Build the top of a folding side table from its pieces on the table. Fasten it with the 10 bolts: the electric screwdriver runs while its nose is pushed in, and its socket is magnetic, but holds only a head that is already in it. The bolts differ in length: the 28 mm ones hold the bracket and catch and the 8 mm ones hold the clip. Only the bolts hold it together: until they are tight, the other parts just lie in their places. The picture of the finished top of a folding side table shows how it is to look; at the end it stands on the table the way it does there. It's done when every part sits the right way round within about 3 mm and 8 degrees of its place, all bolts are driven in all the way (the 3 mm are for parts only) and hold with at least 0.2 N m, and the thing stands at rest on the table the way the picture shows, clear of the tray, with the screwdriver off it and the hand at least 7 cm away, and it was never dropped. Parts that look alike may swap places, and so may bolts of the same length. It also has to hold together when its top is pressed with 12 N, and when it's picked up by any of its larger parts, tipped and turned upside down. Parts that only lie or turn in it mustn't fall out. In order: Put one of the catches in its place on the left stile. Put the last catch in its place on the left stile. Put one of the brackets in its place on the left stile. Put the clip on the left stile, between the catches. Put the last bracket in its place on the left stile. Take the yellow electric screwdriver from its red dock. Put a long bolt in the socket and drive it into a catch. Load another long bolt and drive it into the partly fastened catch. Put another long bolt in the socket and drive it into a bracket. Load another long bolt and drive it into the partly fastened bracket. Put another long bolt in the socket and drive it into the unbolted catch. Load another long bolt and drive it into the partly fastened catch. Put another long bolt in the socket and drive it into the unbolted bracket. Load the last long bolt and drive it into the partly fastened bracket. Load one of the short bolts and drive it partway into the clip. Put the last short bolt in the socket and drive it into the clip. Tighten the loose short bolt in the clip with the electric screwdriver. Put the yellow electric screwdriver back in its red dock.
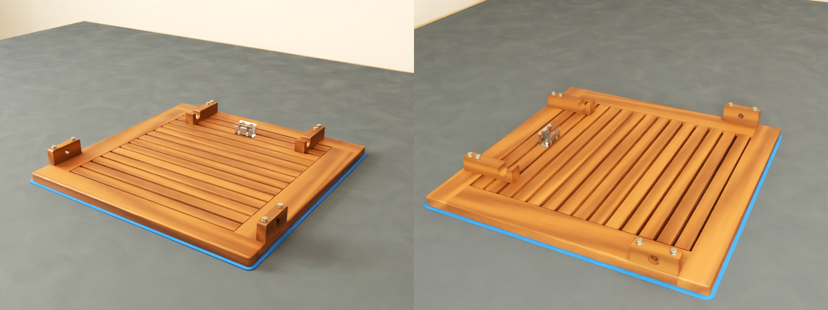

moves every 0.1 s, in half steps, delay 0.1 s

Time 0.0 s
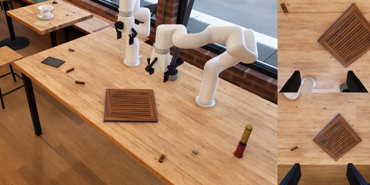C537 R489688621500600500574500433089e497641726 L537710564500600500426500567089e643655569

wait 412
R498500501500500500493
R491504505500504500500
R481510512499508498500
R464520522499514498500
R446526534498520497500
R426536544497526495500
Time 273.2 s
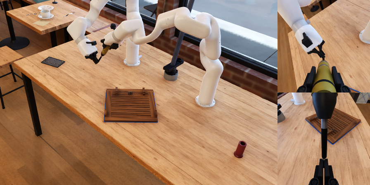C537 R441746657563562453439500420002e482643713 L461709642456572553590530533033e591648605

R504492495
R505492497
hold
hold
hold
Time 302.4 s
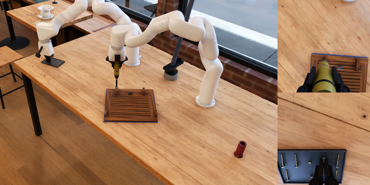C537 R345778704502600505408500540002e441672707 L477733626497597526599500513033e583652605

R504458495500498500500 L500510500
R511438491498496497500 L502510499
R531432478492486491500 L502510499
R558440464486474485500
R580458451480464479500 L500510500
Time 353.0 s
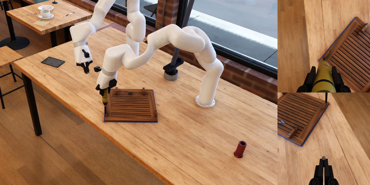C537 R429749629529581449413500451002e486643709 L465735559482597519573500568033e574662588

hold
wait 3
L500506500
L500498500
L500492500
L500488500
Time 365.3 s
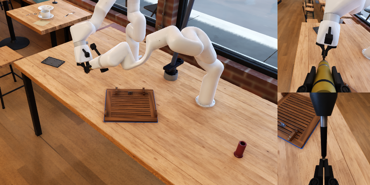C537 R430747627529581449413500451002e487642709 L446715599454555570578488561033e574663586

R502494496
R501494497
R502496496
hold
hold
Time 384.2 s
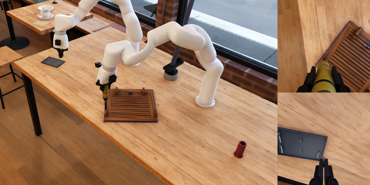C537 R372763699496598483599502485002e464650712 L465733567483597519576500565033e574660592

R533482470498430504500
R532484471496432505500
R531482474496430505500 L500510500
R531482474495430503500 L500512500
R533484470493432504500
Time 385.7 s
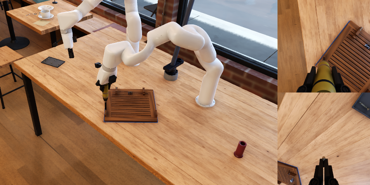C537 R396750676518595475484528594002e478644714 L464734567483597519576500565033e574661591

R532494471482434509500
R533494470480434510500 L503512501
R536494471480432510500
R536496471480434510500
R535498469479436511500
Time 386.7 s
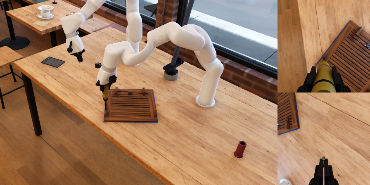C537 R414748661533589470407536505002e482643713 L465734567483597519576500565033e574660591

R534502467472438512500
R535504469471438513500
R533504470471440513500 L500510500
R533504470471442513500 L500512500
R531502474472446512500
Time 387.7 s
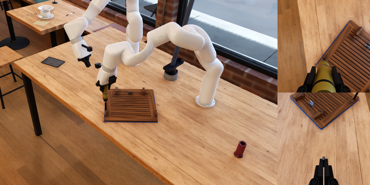C537 R429749648544583466438501421002e483643711 L464734567483597519576500565033e574661591

L502512499
R500500500500500500500
hold
hold
hold
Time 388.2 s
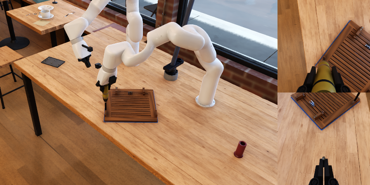C537 R429749647544583466439500421002e483643711 L465734567483597520576500565033e574661591

hold
hold
hold
hold
hold
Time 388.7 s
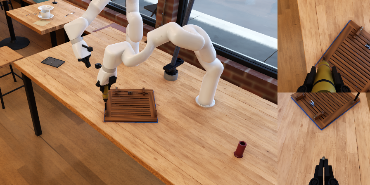C537 R429749647544583466439500421002e483643711 L465735567483597520576500565033e574661591

hold
L503510501
hold
hold
hold
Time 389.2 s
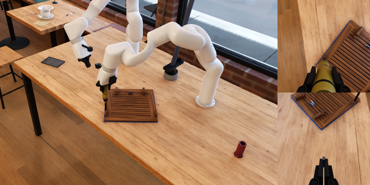C537 R429749647544583466439500421002e483643711 L465735567483597519576501565033e574660591

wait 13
L500508500
L500500500
L500492500
L501490502
L500486500
L500478500
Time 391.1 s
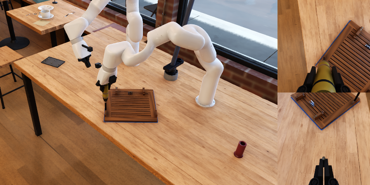C537 R429749647544583466439500421002e483643711 L465734567483597519576501565033e574660592

L500470500
L499472498
L499484498
L499490498
hold
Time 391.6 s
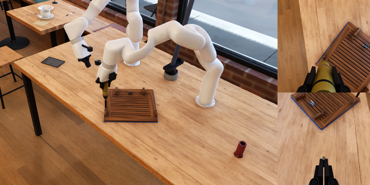C537 R429749647544583466439500421002e483643711 L465729567483597519576500565033e575660592

hold
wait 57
L500494500
L501484502
L500470507501500502500
L498454520504502507500
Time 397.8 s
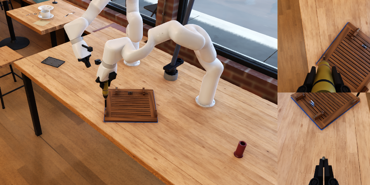C537 R429749647544583466439500421002e483643711 L465728567483597519576500565033e575660592

L499452543510502513500
L495460569515502521500
L494468589520504525500
L493472599522504529500
L494472600523504530500
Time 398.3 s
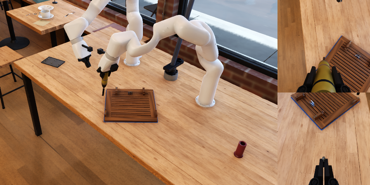C537 R429749647544583466439500421002e483643711 L463718580471591530577504563033e583653595

L493474606523504533500
L491480607523502533500
L491482607523502533500
L493486599521502530500
L494486593520502528500
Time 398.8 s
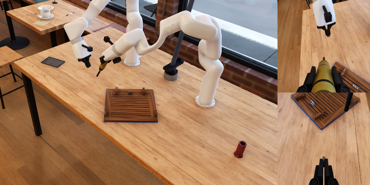C537 R429749647544583466439500421002e483643711 L461712607449572547577513563033e593647600

L493496580516502523500
L486510561511502514500
L480524543507502507500
L481522526503500505500
L486512511
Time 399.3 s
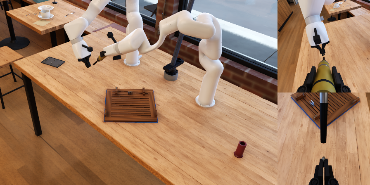C537 R429749647544583466439500421002e483643711 L458713625439556556575518563033e592647602

hold
hold
hold
hold
L500498500
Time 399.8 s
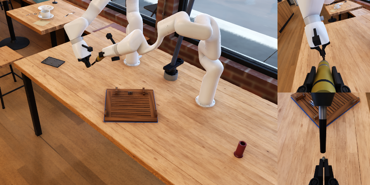C537 R429749647544583466439500421002e483643711 L456715627438555556575519564033e590648602

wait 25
R506494499
R510490496
R509490495
R507490496
R505490497
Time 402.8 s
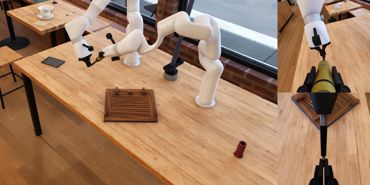C537 R430747647544583466439500421002e485643711 L456715627438555556575519564033e590648602

R505492497
R503496498
R503496498
R503496498
R503496498
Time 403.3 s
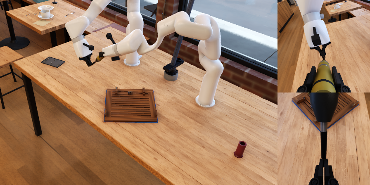C537 R431746646544583466439500421002e486642711 L456715627438555556574519564033e590648602

R502498499
hold
hold
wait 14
R500500500500500500514
R500500500500500500508
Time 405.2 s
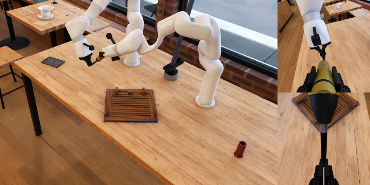C537 R432745646544583467439500421002e487642712 L456715627438555556575519564033e591648602

hold
R500500500
hold
R496492505
R489480509
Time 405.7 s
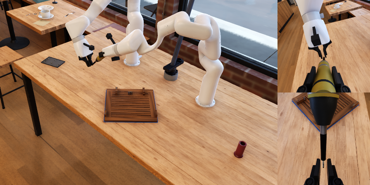C537 R432745646544583467439500421014e487642712 L456715627438555556575519564033e590648602

R475462520502504499500 L502494496
R466452528505510497506 L504492495
R456460535515526493500 L509488492
R454478536521540489500 L516488492499500498500
R455496537527552486500 L524488492498500497500
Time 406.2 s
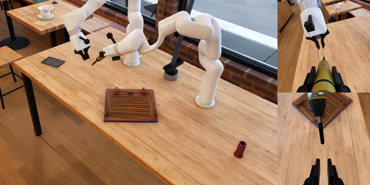C537 R424736652542584467430507429019e488642713 L458714626438555556575519564033e592647602

R453502538531558486500 L532490494496500493500
R456504535531558486500 L540500496492500491500
R453506538529562487500 L547500497490500487500
R452506537528562488500 L555502501489502486500
R453506534528562488500 L560502498488500484500
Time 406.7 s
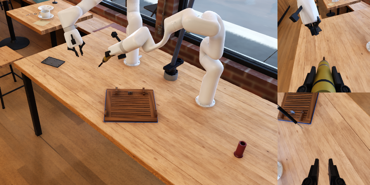C537 R412737662536588469407530478020e484643714 L467713625443564552576517563033e599644604

R451504535528564488500 L564502501488500484500
R454506536525562487500 L562502502488500484500
R455508537525564487500e480506510 L561506500488500484500
R455508537523564488500 L560506498488500484500
R456508535521562489500 L561506500488502484500
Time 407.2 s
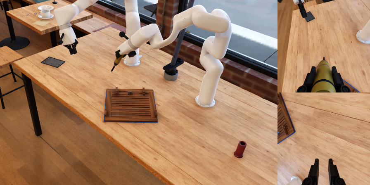C537 R400739671530591471417540539020e479644714 L484714625453577544578513561033e612641608

R454510536521564489500 L561504500488500484500
R453512538521566489500 L564504501487500482500
R455512537520566490500 L564504501487500482500
R454512536518566491500 L561504500487500482500
R452512537518566491500 L561506500487500482500
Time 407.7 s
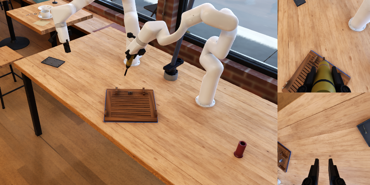C537 R388741681523594473458534584020e473646716 L500716625465587534580508560033e623641612

R454514536518564491500 L558502499488500484500
R456514535516566492500 L559500501488500484500
R457516534515568493500 L555500501491502485500
R456520535514568492500 L549504500492502486500
R457520534514568492500 L541510498493500488500
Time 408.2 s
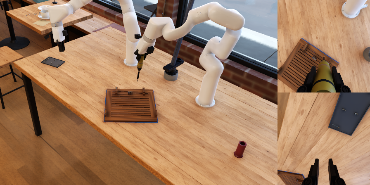C537 R376745690515596476517522596020e467648716 L515717625478595524580503559033e633642616

R459518532512566493500 L530514503493500493500
R460518534510566494500 L520520502496500493500
R458522535510570494500 L514526500
R456522535509568495500 L506528499499500498500
R456520532507568496500 L504526500
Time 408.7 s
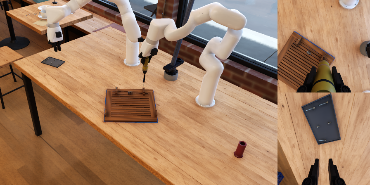C537 R365751699508597479571510570020e461652715 L521722625484597520580501559033e635643617

R456522535507568496500 L501518502
R454520533507570496500 L502512499
R456520532504568495500
R457522536502568496500
R456520535502568496500 L500498500499500498500
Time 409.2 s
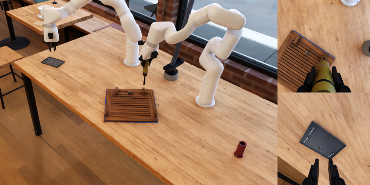C537 R354756707500598481599503516020e454657713 L522726625484597520581501559033e635642617

R457520534501568497500e473524502
R461526529501560497500
R466534526502550499500
R474546507500534500500
R481554500500520500500
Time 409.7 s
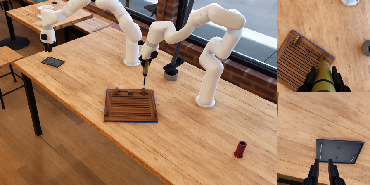C537 R343763715494599484593500464020e447664713 L522726625485597520581501559033e634642617

R493554500500510500500
R496538498
R498518497
hold
hold
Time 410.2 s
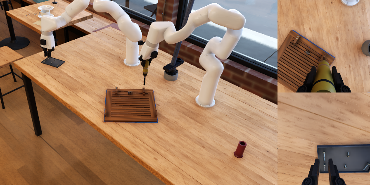C537 R342773714493599484591500458020e442669712 L522726625485597520581501559033e634642617

hold
hold
hold
hold
hold
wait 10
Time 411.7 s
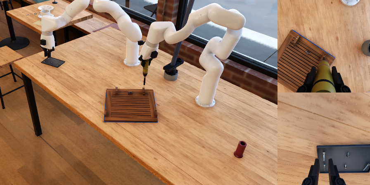C537 R342773714493598484591500458020e442669712 L522726625485597520581501559033e634642617

hold
hold
hold
hold
hold
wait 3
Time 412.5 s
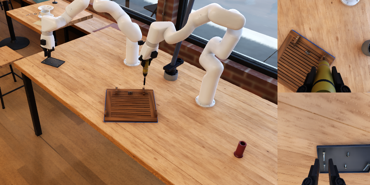C537 R342773714493598484591500458020e442669712 L522726625485597520581501559033e634642617

hold
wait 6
L500500500
L498502501
L500506500
L500508500
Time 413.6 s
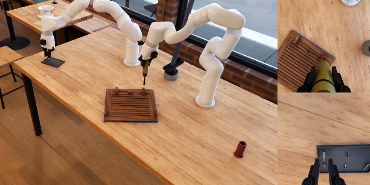C537 R342773714493598484591500458020e442669712 L521727625485597520581501559033e634642617

L500508500
L500508500
L500504500
hold
hold
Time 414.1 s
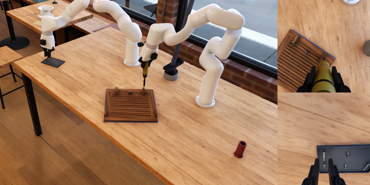C537 R342773714493598484591500458020e442669712 L521729625485597520581501559033e633642617

hold
hold
hold
hold
hold
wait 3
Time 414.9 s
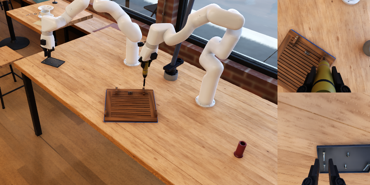C537 R342773714493598484591500458020e442669712 L521729625485597520581501559033e633642617

hold
hold
hold
hold
hold
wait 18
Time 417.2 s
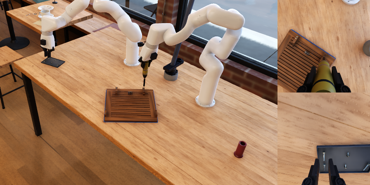C537 R342773714493598484591500458020e442669712 L521729625485597520581501559033e633642617

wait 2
R500500500500500500489 L500500500
R502506499 L500506500
R502512499 L500512500
R503516498 L500514500
R501514497 L500510500
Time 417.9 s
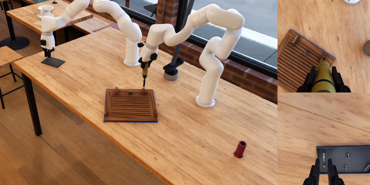C537 R342774714493599484591500458012e442669712 L521731625485597520581501559033e633642617

R499512498 L500508500
R501512497 L499506503
L501504502
R502502499 L500504500
hold
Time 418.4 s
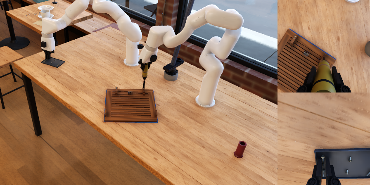C537 R342777714493598484591500458008e441670711 L521733625485597520581501559033e632642616

R502504499 L499502498
R502502499
R502504499
hold
R500502500500500500495
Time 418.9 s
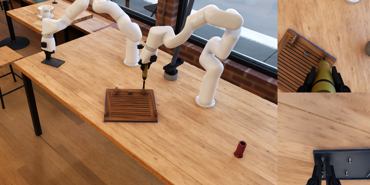C537 R342778713493598484591500458008e441670711 L521733625485597520581501559033e632642616

hold
hold
hold
hold
hold
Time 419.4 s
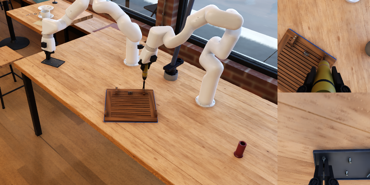C537 R343778713493598484591500458002e441670711 L521733625484597520581501559033e632642616

hold
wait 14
L502496499
L502494499
L500494500
hold
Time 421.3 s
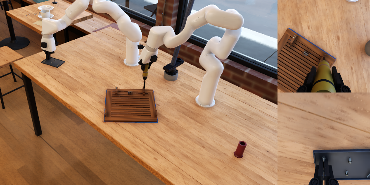C537 R343778713493598484591500458002e441670711 L522733625485597520581501559033e632642616

L500500500
L500502500
L500504500
hold
hold
hold
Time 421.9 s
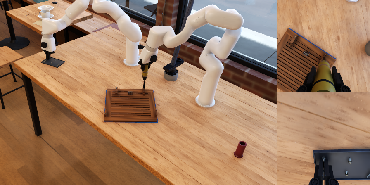C537 R343778713493598484591500458002e441670711 L521733625485597519581501559033e632642616

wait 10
L500498500
L498496501
L498494501
L497496499
L499498498
